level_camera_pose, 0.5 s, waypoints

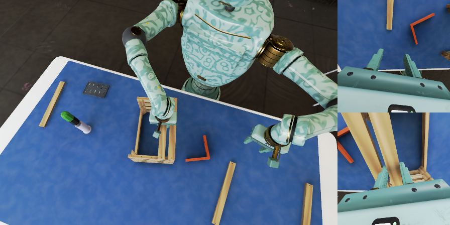R -11 723 248, 0 100 0, -100 0 5, 30. L 348 622 133, 0 100 1, -84 0 54, 53. Base. Camera 910, 2 92 40, 100 -2 0
R497681312500600500400500505030 L587656283500600501416500554053 B500500500

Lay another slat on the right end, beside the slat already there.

R497683312500600500400500505000
